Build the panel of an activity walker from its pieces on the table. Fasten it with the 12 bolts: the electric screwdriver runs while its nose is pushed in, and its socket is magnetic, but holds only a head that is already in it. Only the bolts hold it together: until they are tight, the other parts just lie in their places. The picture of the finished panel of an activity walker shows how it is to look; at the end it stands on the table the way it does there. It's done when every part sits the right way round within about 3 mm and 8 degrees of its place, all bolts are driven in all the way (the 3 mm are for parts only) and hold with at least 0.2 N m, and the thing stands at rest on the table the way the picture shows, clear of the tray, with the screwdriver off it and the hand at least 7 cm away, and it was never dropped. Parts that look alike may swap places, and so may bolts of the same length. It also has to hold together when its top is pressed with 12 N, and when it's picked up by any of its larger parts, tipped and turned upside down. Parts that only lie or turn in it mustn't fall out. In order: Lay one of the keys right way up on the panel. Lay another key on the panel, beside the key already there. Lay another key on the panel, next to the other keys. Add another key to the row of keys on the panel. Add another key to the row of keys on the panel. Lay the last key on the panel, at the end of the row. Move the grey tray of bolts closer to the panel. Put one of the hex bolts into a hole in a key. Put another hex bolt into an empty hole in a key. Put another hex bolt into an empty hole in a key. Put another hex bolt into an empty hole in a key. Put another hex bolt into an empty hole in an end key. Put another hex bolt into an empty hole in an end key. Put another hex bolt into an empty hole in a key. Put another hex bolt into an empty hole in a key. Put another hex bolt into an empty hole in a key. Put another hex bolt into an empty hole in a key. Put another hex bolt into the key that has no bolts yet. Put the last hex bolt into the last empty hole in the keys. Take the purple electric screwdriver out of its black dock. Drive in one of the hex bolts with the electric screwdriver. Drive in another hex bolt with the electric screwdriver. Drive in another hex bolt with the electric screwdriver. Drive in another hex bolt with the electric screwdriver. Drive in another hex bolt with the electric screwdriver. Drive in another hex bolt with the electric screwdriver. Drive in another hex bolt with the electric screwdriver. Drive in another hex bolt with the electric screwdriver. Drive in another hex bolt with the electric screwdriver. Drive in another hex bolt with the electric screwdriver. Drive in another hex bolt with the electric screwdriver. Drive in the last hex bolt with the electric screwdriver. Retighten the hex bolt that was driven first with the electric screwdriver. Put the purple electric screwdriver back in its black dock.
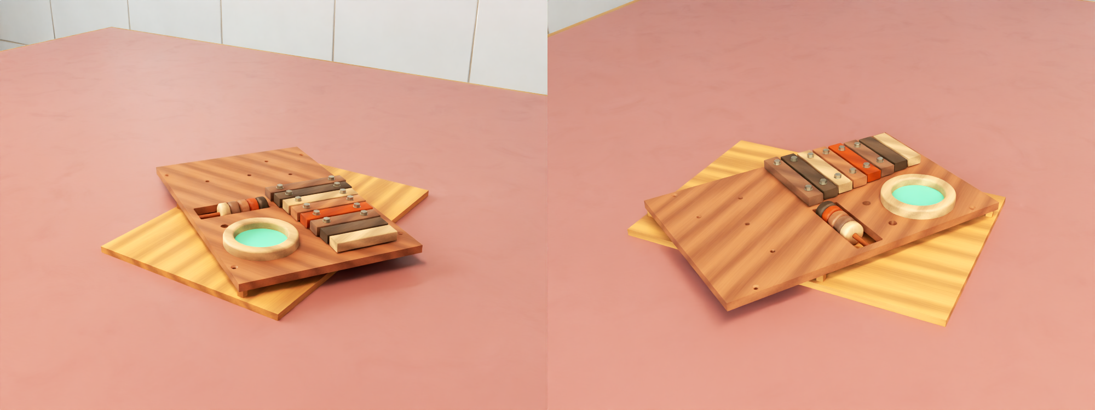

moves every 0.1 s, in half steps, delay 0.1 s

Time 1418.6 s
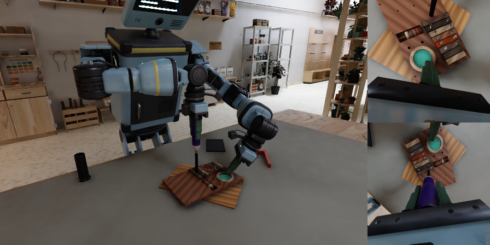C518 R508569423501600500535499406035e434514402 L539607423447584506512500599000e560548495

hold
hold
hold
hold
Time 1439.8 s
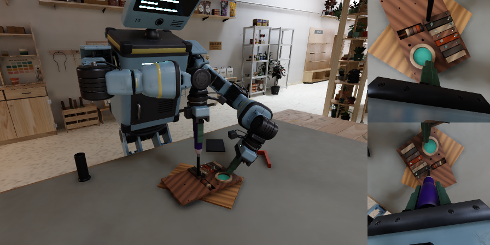C518 R510571421501600500523500403034e436515402 L539607423447585506512500599000e560548496

hold
hold
hold
hold
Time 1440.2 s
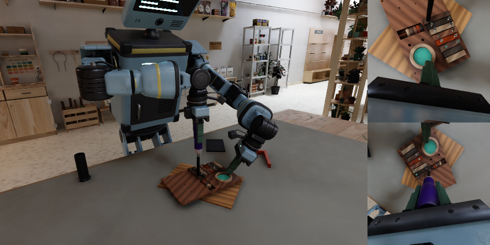C518 R510571421501600500523500403034e435515402 L539607423447585506512500599000e560548496

hold
hold
hold
hold
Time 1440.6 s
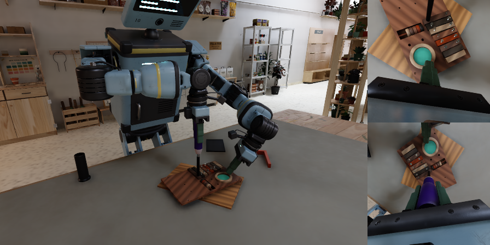C518 R510571421501600500523500403034e435515402 L539607423447585506512500599000e560548496

hold
hold
hold
hold
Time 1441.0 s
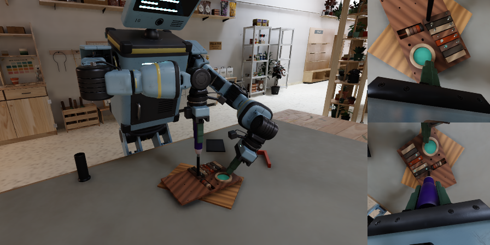C518 R510571421501600500523500403034e435515402 L539607423447584506512500599000e560548496

hold
hold
hold
hold
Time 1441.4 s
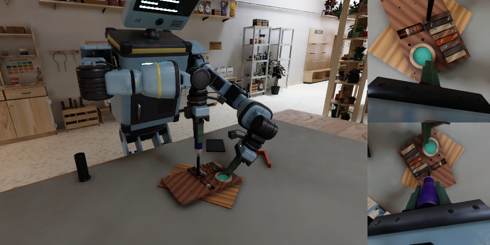C518 R510571421501600500523500403034e435515402 L539607423447585506512500599000e560548496

hold
hold
hold
hold
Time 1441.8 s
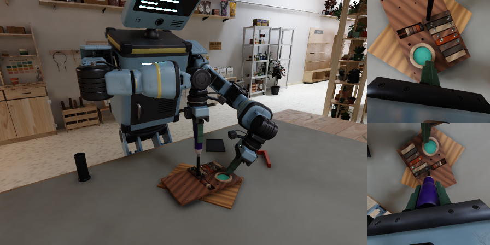C518 R510571421500600500523500403034e435515402 L539607423447585506512500599000e560548496

hold
hold
hold
hold
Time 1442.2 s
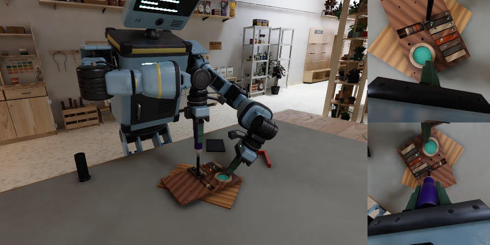C518 R510571421501600500523500403034e435515402 L539607424447585506512500599000e560548496

hold
L500518503
hold
hold
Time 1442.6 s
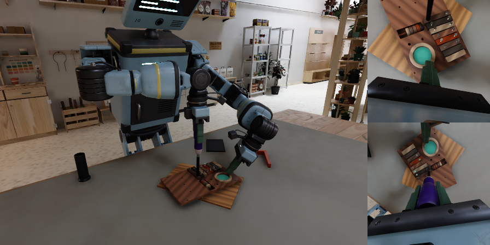C518 R510571421501600500523500403034e435515402 L539607423447585506512500599000e560548496

hold
hold
hold
hold
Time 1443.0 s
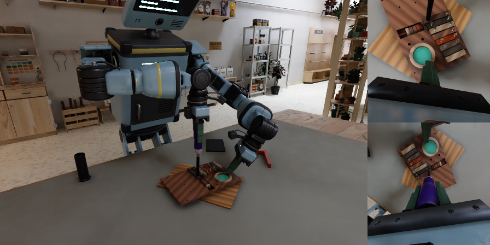C518 R510571421500600500523500403034e436515403 L539607423447584506512500599000e560548496

hold
hold
hold
hold
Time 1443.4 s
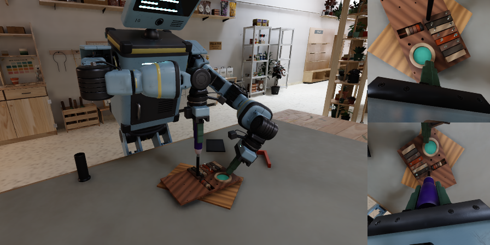C518 R511571421501600500523500403034e435515402 L539607423447584506512500599000e560548496

hold
hold
hold
hold
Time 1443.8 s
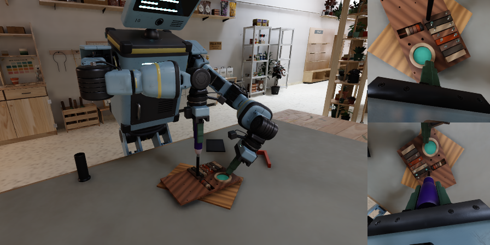C518 R511571421501600499523499403034e435515402 L539607423447584506512501599000e560548496

hold
hold
hold
hold
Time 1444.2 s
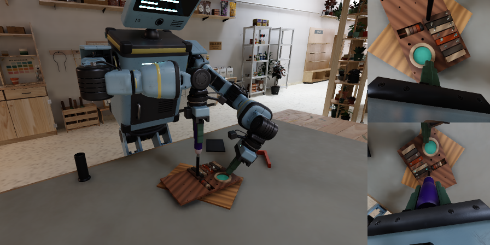C518 R510571421501600500523500403034e435515402 L538607423447584506512500599000e560548496

hold
hold
hold
hold
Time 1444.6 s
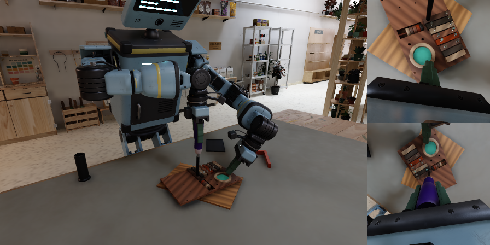C518 R510571421501600500523500403034e435515402 L538607423447584506512500599000e560548496

hold
hold
R503502498
hold
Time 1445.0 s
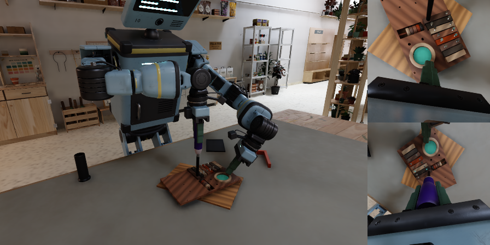C518 R510571421500600500523500403034e435515402 L538607423447584506512500599000e560548496

hold
hold
R502504496
R502502499 L504518505
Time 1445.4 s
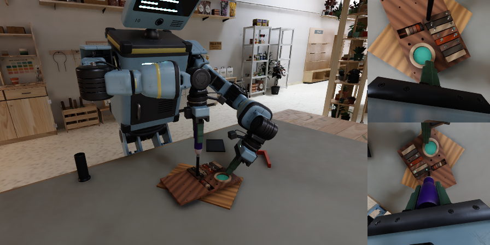C518 R510571421501600500523500403034e435515402 L538607423447584506512500599000e560548496

hold
hold
R502502496
R503504498
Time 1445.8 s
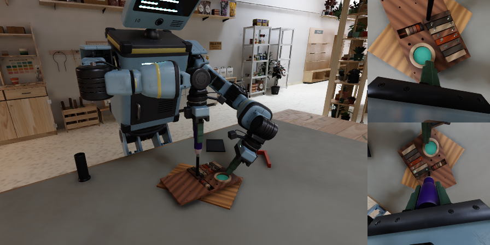C518 R510571421501600501523500403034e435515402 L538607423447584506512501599000e560548496

R503502498
R502502496
hold
R500504497 L504520505
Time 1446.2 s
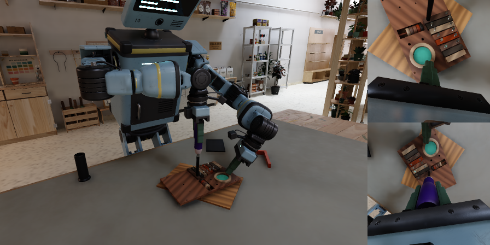C518 R511571421501600501523500403034e435515402 L538607423447584506512501599000e560548496

R500502497
hold
L504518505
R503502498
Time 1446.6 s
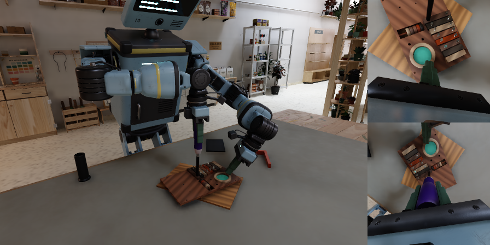C518 R510571421501600500523500403034e435515402 L538607423446584506512501599000e560548496

hold
hold
hold
hold
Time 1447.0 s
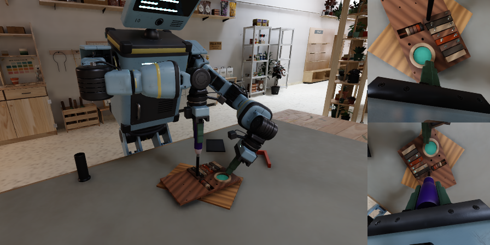C518 R510571421501600501523500403034e435515402 L538607423447584506512501599000e560548496

L504520505
hold
L504518505
hold
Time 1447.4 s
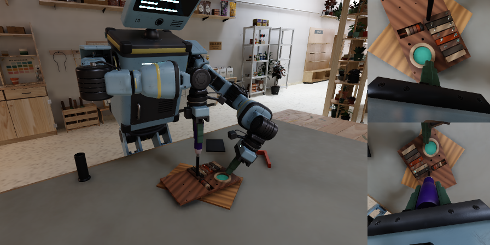C518 R510571421501600501523500403034e435515402 L538607423446584506512501599000e560548496

hold
R503498498
R503494498
R503492498
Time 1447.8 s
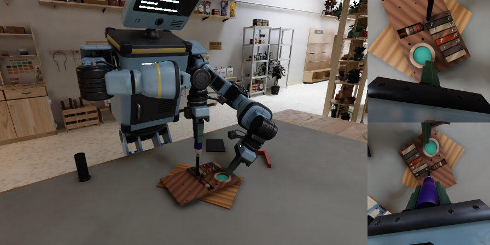C518 R511571421500600500523500403034e435515402 L538607423446584506512501599000e560548496

R500488497
R502486496
R503488498
R500494500
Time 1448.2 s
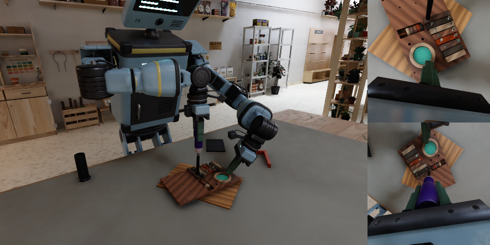C518 R511569421501600499523499403034e435514402 L538607423446584506512501599000e560548496

hold
hold
hold
hold
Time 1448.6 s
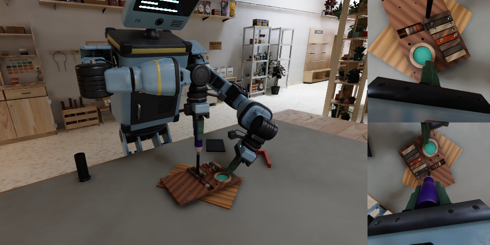C518 R510569421501600499523499403034e435513402 L538607423447584506512501599000e560548496

hold
hold
hold
hold
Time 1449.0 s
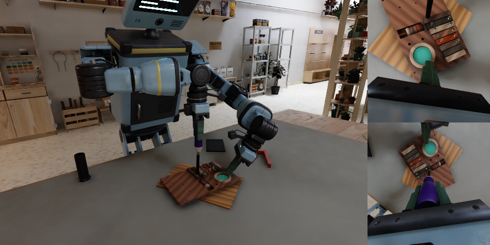C518 R510569421501600499523499403034e435513402 L538607423447584506512501599000e560548496

hold
hold
hold
hold
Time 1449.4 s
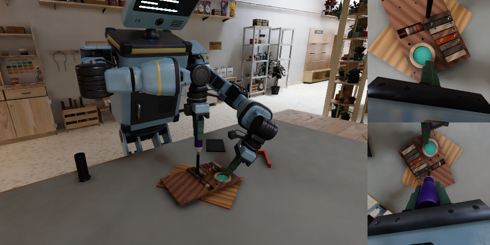C518 R510569421501600500523499403034e435513402 L538607423447584506512501599000e560548496

hold
hold
hold
hold
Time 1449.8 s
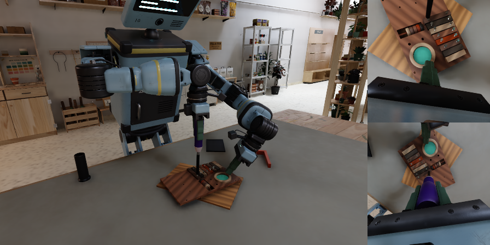C518 R510569421501600500523499403034e435513402 L538607423447584506512501599000e560548496

hold
hold
hold
hold
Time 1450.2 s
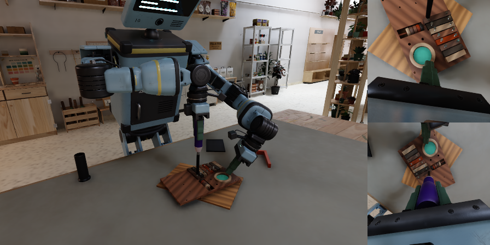C518 R510569421501600500523499403034e435513402 L538607423447584506512501599000e560548496

hold
hold
hold
hold
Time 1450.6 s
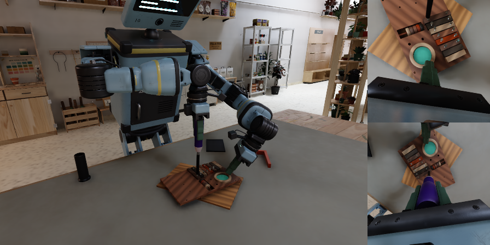C518 R510569421501600500523499403034e435513402 L538607423447584506512501599000e560548496

hold
hold
hold
hold
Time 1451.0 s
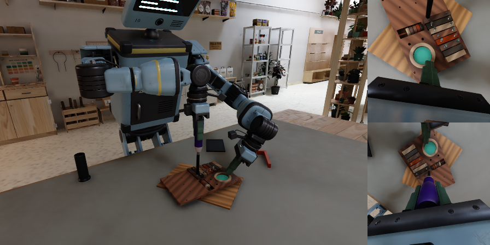C518 R510569421501600500523499403034e435513402 L538607423447584506512501599000e560548496

hold
hold
hold
hold
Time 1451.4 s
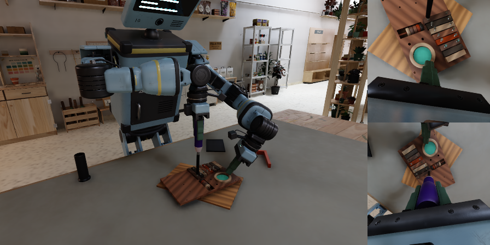C518 R510569421501600500523499403034e435513402 L538607423447584506512501599000e560548496

hold
hold
hold
hold
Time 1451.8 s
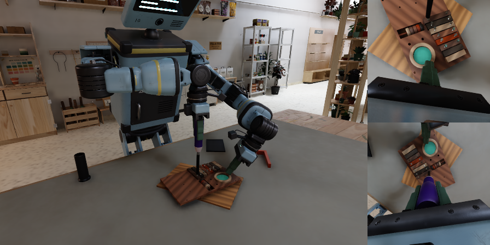C518 R510569421501600500523499403034e435513402 L538607423447584506512501599000e560548496

hold
hold
hold
hold
